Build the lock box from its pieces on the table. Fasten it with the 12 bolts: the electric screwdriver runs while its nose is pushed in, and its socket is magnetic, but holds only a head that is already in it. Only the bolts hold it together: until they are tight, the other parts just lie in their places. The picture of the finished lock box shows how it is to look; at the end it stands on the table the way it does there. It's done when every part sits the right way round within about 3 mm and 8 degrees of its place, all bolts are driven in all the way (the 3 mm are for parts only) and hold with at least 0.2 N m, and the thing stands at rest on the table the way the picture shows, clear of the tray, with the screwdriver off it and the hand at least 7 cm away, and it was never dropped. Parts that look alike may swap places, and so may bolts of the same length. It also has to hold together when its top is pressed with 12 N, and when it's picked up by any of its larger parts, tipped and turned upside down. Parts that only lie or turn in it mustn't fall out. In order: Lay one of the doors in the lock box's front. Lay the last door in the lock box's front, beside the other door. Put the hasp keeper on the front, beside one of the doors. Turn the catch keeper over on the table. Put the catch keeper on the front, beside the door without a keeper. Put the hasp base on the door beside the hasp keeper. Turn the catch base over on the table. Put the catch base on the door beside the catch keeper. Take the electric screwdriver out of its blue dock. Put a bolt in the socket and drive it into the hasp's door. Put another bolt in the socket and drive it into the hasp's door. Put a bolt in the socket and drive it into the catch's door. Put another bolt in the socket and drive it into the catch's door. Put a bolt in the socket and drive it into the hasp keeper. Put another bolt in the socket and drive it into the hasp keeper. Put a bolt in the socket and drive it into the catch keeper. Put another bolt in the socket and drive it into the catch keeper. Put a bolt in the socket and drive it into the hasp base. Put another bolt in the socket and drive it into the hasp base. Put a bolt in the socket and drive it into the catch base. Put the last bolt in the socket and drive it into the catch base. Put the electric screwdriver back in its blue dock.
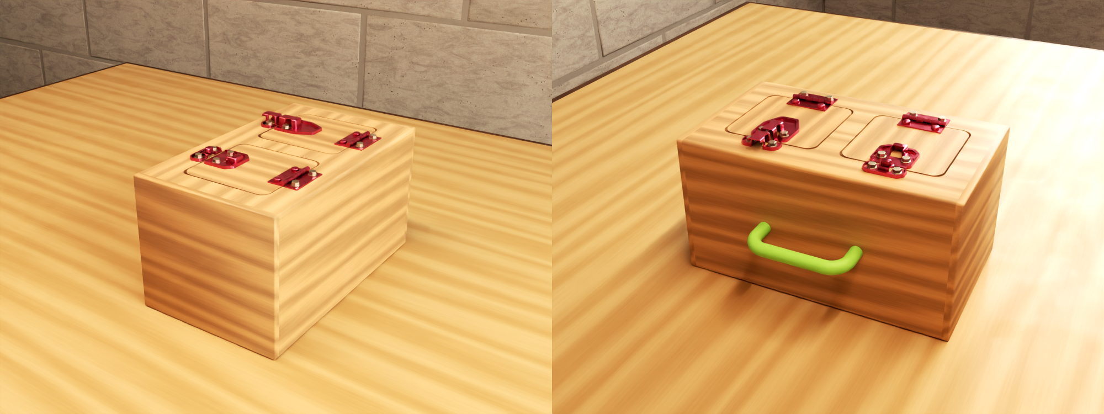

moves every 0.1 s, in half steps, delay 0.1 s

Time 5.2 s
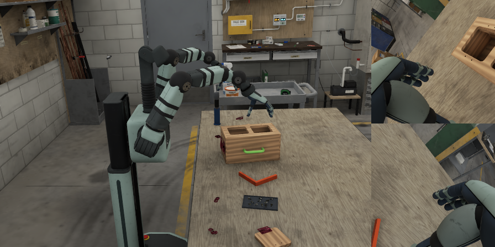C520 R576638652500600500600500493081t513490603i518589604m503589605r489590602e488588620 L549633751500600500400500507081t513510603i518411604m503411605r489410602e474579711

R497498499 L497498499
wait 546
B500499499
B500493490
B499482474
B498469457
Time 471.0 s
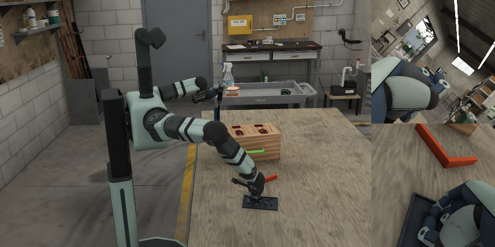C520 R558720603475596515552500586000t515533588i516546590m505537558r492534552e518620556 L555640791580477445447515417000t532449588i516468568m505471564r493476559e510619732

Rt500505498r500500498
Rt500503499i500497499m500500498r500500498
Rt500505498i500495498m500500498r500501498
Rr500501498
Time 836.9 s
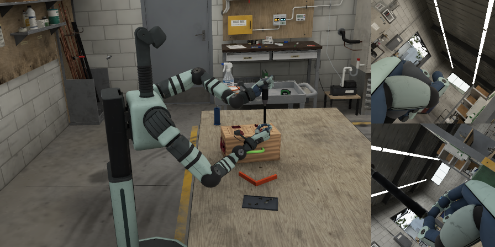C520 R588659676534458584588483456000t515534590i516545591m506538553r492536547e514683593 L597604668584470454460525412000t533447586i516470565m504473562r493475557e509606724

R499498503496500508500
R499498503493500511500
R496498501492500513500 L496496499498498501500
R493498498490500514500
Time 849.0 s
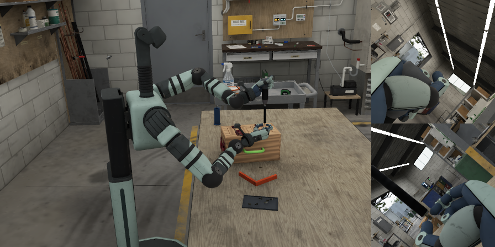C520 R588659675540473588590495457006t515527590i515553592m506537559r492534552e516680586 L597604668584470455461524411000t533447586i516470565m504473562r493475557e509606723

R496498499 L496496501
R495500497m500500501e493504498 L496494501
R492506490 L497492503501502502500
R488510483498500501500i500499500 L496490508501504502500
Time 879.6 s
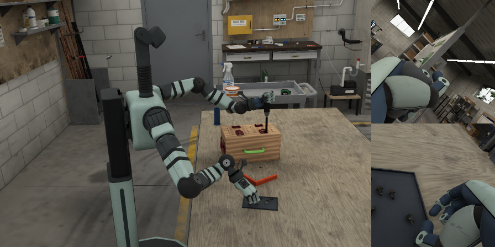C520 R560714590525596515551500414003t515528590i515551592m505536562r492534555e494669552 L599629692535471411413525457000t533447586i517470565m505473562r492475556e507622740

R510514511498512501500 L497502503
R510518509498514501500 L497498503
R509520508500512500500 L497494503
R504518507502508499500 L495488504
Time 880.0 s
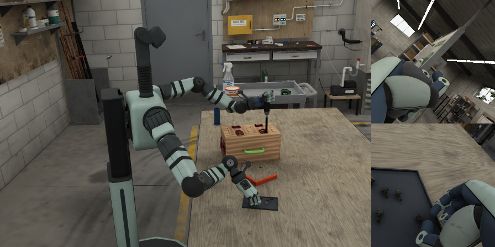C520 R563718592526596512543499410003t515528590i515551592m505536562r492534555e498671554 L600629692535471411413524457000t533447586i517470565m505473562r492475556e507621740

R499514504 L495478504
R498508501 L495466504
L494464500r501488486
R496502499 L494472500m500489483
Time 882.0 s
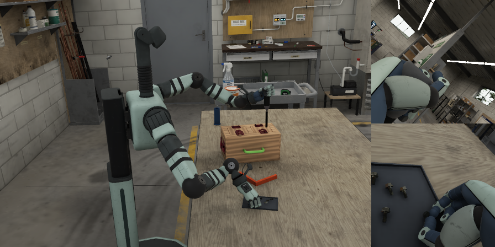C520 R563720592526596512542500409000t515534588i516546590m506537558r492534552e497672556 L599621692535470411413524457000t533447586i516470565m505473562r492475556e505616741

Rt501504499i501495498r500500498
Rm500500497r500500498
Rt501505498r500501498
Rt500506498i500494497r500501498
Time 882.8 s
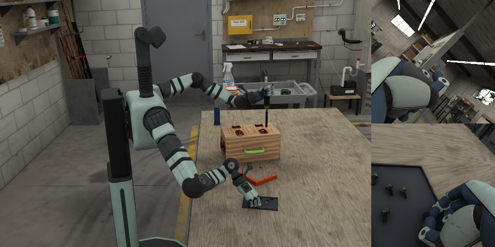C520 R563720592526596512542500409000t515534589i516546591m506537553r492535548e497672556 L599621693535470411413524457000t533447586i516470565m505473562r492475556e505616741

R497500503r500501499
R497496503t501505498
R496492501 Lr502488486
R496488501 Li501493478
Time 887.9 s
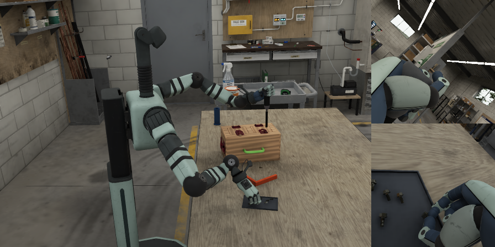C520 R563717592526596512542500409000t515534590i516545591m506538553r492536547e498670554 L599621693535470411413524457000t533447586i516470565m505473562r492475556e505616741

hold
Li501494478
Lm500489483
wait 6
R499496503 L496494499r502488485
R499492503 L496490499
R499488509501498496500 L495482497502496499500
R501482521503494491500 L494470494502492499500
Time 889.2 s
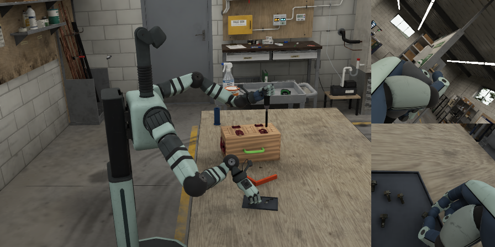C520 R563716592526596512542500409000t515534590i516545591m506538553r492536547e499670554 L599620692535470411413524457000t533447586i517470565m504473562r493475556e505615741

R507474540508488485500 L494456483500484500500
R511466558513484477500 L495444472500472500500
R513462571519480468500 L493436460500462500500
R515460582522478465500 L489430449501452502500i500493478
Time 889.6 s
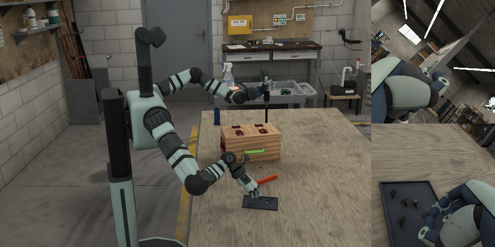C520 R566710602538590522550500413000t515534590i516545591m506538553r492536547e501668554 L600611688549470418421524444000t533447586i517470565m504473562r493475556e503604739

R515458588525476466500 L487428443503448501500
R516456592527474466500 L486426439502448499500r501488484
R514458592528474465500e506516519 L489430442500450500500
R515458594529474467500 L492438452500454500500
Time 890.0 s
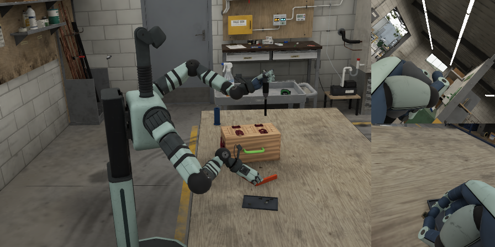C520 R570702619551575541563500422000t515534590i516545591m506538553r492536547e503668556 L598598678572470438443524422000t533446586i516470565m504473562r493475556e502597733

R517458594530476471500e494530521 L495450466501462502500
R519458593533476472500 L496466476501474502500
R520454590535474471500 L496478487500484500500
R524448589535474473500
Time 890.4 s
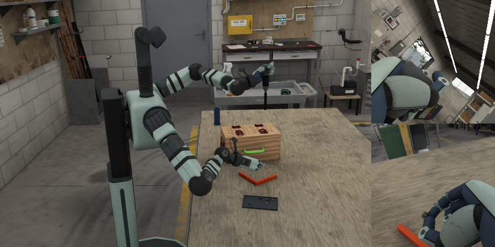C520 R576691641556547568578500437000t515534590i516545591m506538553r492536547e504674562 L598587670587470461467525409000t533446586i516470565m504473561r493475556e507601723

R524442583536474475500 Lm501489484
R525438576537476477500e520508529
R528434571537474479500 Lr500488485
R529430566540474480500
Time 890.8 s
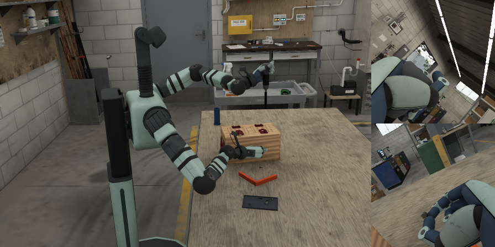C520 R581678659547517587588500452000t515534590i516545591m506538553r492536547e509675568 L598586670588470462469524408000t533446586i516470565m505473562r493475556e507601722

R527432563539476483500
R523440556533480487500e524508547 Li501493478
R517452545527484491500
R509466533517488494500
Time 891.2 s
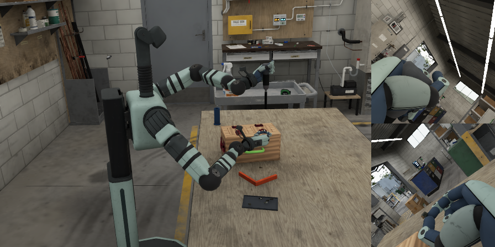C520 R587664672532488594595500468000t515534590i516545591m506538553r492536547e514676577 L598586670588470462469524408000t533446586i516470565m505473562r492475556e507601722

R504478520509494497500
R501490508504498499500
hold
hold
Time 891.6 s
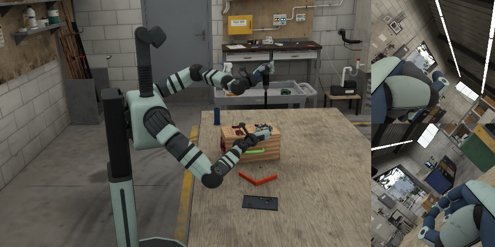C520 R588660676528482594596500472000t515534590i516545591m506538553r492536547e516676579 L598586670588470462469524408000t533446586i517470565m505473562r492475556e507601722

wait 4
Lm500489483
Lr501488486
hold
hold
Rt500506497
hold
hold
hold
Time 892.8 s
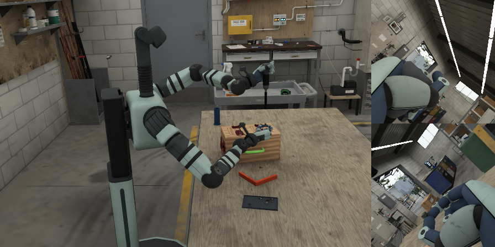C520 R588660675528482594596500472000t515534590i516545591m506538553r492536547e516676579 L598586670588470462469525408000t533446586i517470565m504473561r492475556e507601722

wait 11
Lm501489483
hold
hold
L496500501499502503500
R496498501501496497500 L496508499499506503500
R496498501501492497500 L496520499500510500500
R498498501499488498500 L495534497502518499500
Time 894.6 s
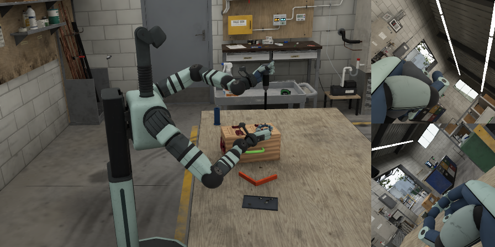C520 R588660676526481595596500474000t515534590i516545591m506538553r492536547e516675579 L598588669587470460466524409000t533446586i517470565m505473561r492475556e507601723

R500500500499484498500 L494546496500522500500
R498500501501480497500 L496550495500524500500
R498498501501480497500 L499548496501522502500
R500496500501482496500 L497538497501516502500i500493478
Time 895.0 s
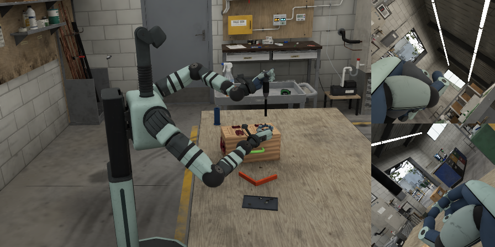C520 R588661676516480597599498484000t515534590i516545591m506538553r492536547e517673577 L598597668580470449454524414000t533446586i517470565m505473561r492475556e506600725

R499498503501486497500 L494524500501508502500
R496498501501490497500 L494512502
R496498501499494498500 L497504503
hold
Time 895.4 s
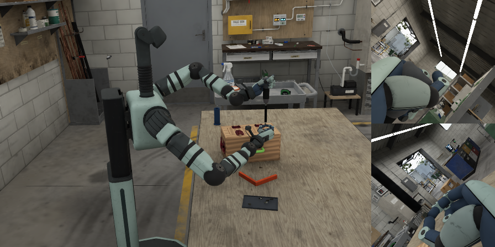C520 R588660675504479598600496495000t515534590i516545591m506538553r492536547e518671575 L597603667576471442447524418000t533446586i516470565m505473561r492475556e506599725

R498498501
hold
hold
hold
hold
hold
Li501493478
hold
hold
hold
hold
hold
Lm500489484
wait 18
R497496503505498496500
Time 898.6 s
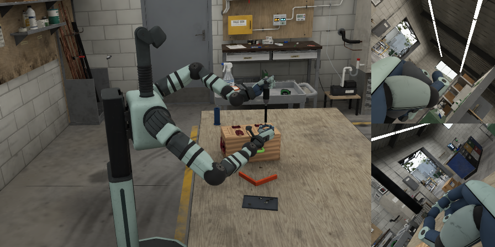C520 R588660675504480598600496495000t515534590i516545591m506538553r492536547e518671575 L598604667576471442448524418000t533446586i517470565m504473561r492475556e506599725

R499496504516496490500
R499496504521494487500
R499494504523494486500
R499492503518496490500
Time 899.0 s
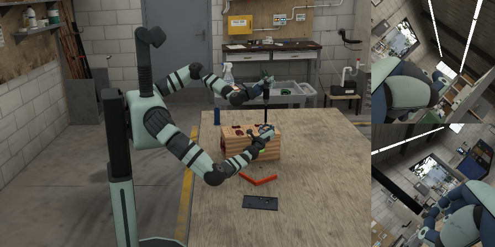C520 R588659676499469595599490498000t515534590i516545591m506538553r492536547e518673579 L598604667576471442448524418000t533446586i517470565m504473561r492475556e506599725

Lm501489483
R498494501501500497500
hold
R496496501
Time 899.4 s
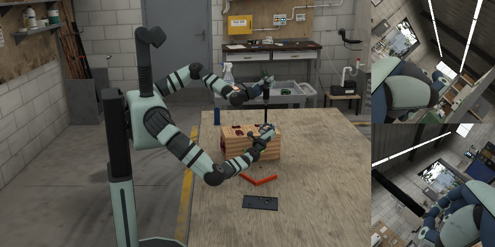C520 R588659676496464593599486498000t515534590i516545591m506538553r492536547e518675582 L598604667576471443448524418000t533446586i517470565m505473561r492475556e506599725

R497498503 L496498501
hold
R499496504
Rt501507497e500506506
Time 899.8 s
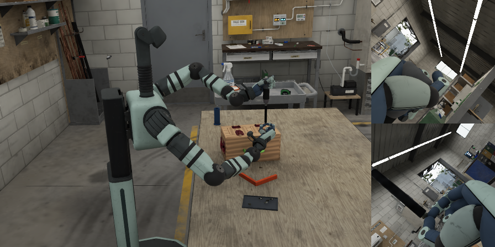C520 R589658676497464593599486498000t515534590i516545591m506538553r492536547e518675583 L598604667576471443448524418000t533446586i517470565m505473561r492475556e506599725

R499496503499500503500
R499498503495500504500 L496498501500500500500r502488486
R498496501489500506500 L496496501i500493478
R496498501488500508500
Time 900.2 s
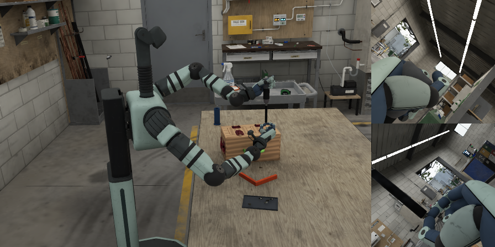C520 R589658677498467594599489499000t515534590i516545591m506538553r492536547e518675581 L598604667576471442448525418000t533446586i516470565m505473561r493475556e506599724

R496498499487500511500 Lr501488486
R496498499485500511500
R493496498485500511500
R493496498488500508500
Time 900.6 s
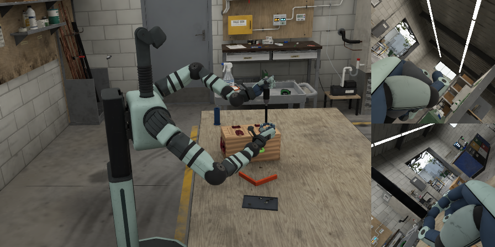C520 R589658676500477597600497499000t515534590i516545591m506538553r492536547e519670576 L598604667576470442448525418000t533446586i516470565m505473561r493475556e506599724

hold
R496498501
hold
hold
Li501493478
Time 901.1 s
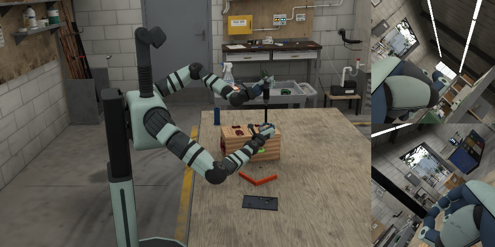C520 R588658676500479598600499499000t515534590i516545591m506538553r492536547e519669575 L598604667576471442448524418000t533446586i516470565m505473561r493475556e506599724

hold
hold
hold
Lr500488486
hold
Lm500489484
hold
hold
hold
hold
hold
hold
Lr501488485
hold
hold
hold
hold
hold
hold
hold
hold
hold
hold
hold
hold
hold
Lm501489483
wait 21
Lm500489483
hold
hold
hold
hold
hold
hold
hold
hold
Rt500507496
hold
hold
hold
Li500493478
hold
hold
hold
hold
hold
hold
Lm501489484
hold
Li501493478
hold
hold
Rt501507496
hold
hold
hold
hold
hold
hold
hold
hold
hold
hold
hold
hold
hold
Rt501504498i501497498
Rt500501500i500499500
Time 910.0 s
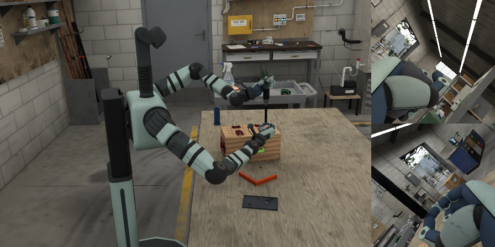C520 R588658676500479598600499499000t515534590i516545591m506538553r492536547e519669575 L598604667576471442448524418000t533446586i516470565m505473561r493475556e506599724

Rt500499500i500501500
hold
Rt500498500i500501500
Rt500498500i500502500
Rt500495500i499505500 Lm500489483
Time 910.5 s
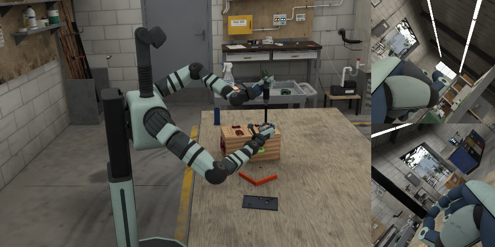C520 R588658676500479598600499499000t515532590i516546591m506538553r492536547e519669575 L598604667576471442448524418000t533446586i517470565m505473561r493475556e506599724

Rt500494500i499506500m500499504r500499504
Ri499505500m500499506r500497505
Rm500499507r500498506 Lr501489484
Rm500500505r500499505
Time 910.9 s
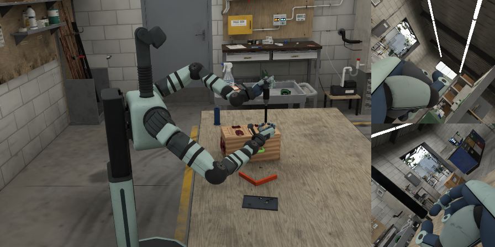C520 R588658676500479598600499499004t515527590i515552591m506537556r492535550e519669575 L598604667576470442448524418000t533446586i517470565m504473561r493475556e506599724

Rm500500504r500500504
Lr501488485
hold
R496498499 L496496501
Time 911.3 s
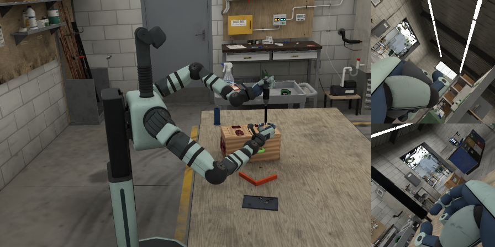C520 R588658676500479598600499499006t515526590i515553591m506536562r492534555e519669575 L598604667576470442448524418000t533446586i517470565m504473561r493475556e506599724

R497500497 L496494501
R497502491 L495492504
R496506482498500501500 L496490506500502500500
R495510472494504502500t499502500i500498500 L496492512500504500500
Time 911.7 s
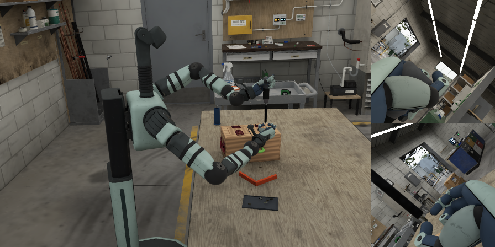C520 R588659674500480598600499499006t515526590i515553591m506536562r492534555e518669573 L597603668576470442447524418000t533446586i517470565m504473561r493475556e505599725

R492512458485508501500t500502499i500498499 L496500525500508500500
R488514445475514502500t500505498i501495498m500500498r500500498 L494512538500512500500
R484516434464522506500t501507497i501493497m500500497e472462436 L494526551500514500500m501489484
R479516425453528510500r500500497 L493538559500518500500
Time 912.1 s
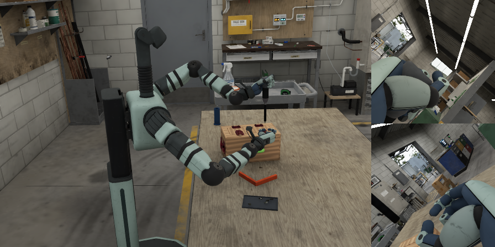C520 R587663664509493599600500491001t515529589i515549590m506536561r492534554e516665566 L597605673572470438442524422000t533446586i517470565m504473561r493475556e504597727

R476514424448530513500t501505499m500500497 L494544565500520500500
R475514424446530516500t499496503i499504503m500500502r500500502 L494548565500518500500
R474518429448530520500i499505503m500500502 L495546561500518500500
R475518430450530521500r500500503 L496542552500516500500
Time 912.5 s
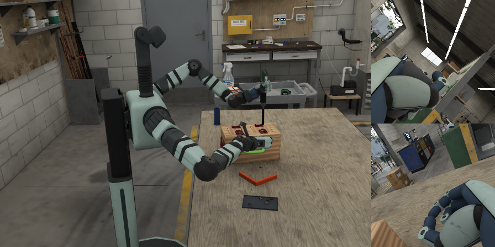C520 R582668646530536588594504466000t515531590i515548591m506536561r492534554e509649550 L596616687562470427431524431000t533446586i517470565m505473561r493475556e504597729

R478518436455528523500m499500502 L496534537500512500500r501488486
R480520441458526525500t500499500e538452519 L496524525500508500500
R485528444458524527500e557448538 L496516514e506524511
R489534442460526530500e565446554 L496510508
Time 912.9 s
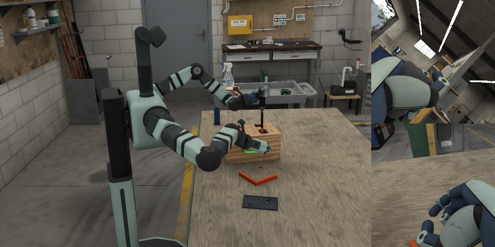C520 R578675632536567565585506447002t514529590i515550592m505536562r492534556e514639552 L596622693557470424427524436000t533446586i517470565m505473561r493475556e505602731

R492536450463524529500e561450557 L496504506500500500500
R492534463469520527500e550434555
R491534467473520526500e542418556
R489538461475524527500e533418554 L496494499m500489484
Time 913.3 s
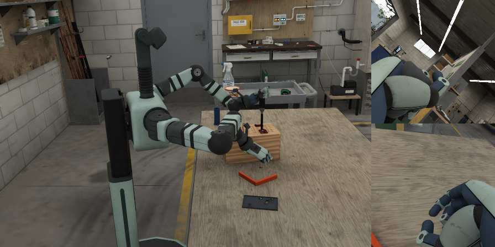C520 R577683622530585543574508433002t514529590i515550592m505536562r492534556e524625562 L596623693557469424427524436000t533446586i517470565m505473561r493475556e505603732

R489554447476528529500e528444552
R490562438482532527500e520466542
R486568433490536520500e514480529
R480572429496538512500e508492518
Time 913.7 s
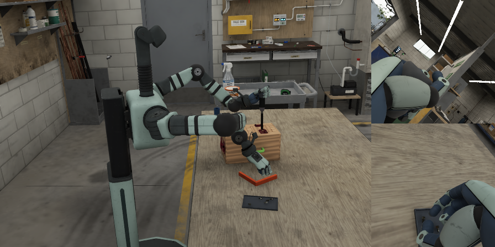C520 R575694610521594527557511419002t514529590i515550592m505536562r492534556e528617569 L596623694557469424427524436000t533446586i517470565m504473561r493475556e506603731

R477570432500536506500e504498511
R480564439503532503500e505502509
R485554454503524501500
R490538472500516500500
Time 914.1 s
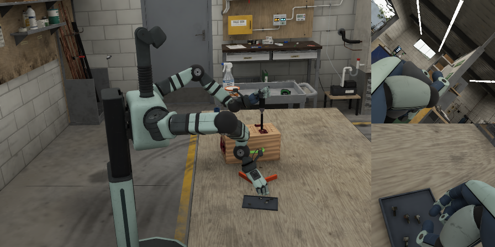C520 R571710595523595522533514407002t514529590i515550592m505536562r492534556e529617571 L596623693557469424427524436000t533446586i517470565m504473561r493475556e506603731

R492526484500508500500
R496510495
R496504499
R496498501500500500500
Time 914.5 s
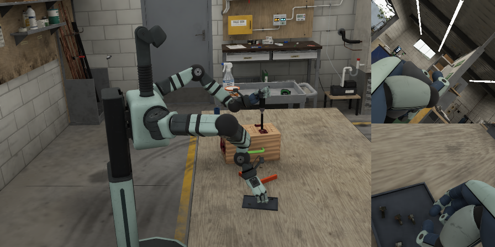C520 R570714593524595521530514406002t514529590i515550592m505536562r492534556e529619571 L596623693557470424427524436000t533446586i517470565m504473561r493475556e506603731

hold
hold
hold
Li500493478
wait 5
Lm501489484
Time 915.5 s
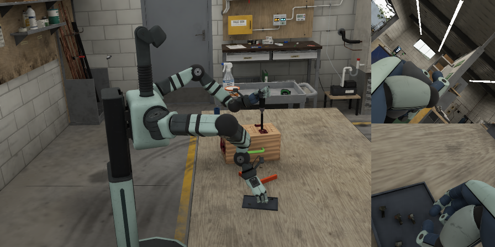C520 R570714593524595521530514406002t514529590i515550592m505536562r492534556e529619571 L596623693557470424427524436000t533446586i516470565m504473561r493475556e506603731

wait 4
Li501493478
hold
hold
hold
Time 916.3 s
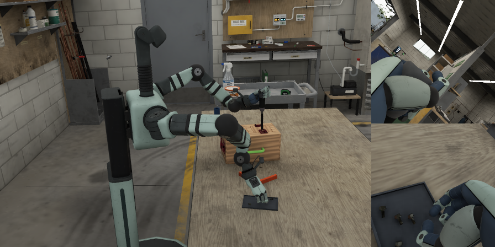C520 R570714593524595521530514406002t514529590i515550592m505536562r492534556e529619571 L596623693557470424427524436000t533446586i517470565m505473561r493475556e506603731

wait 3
Lm500489484
hold
L496500501
L496502501
L496504501
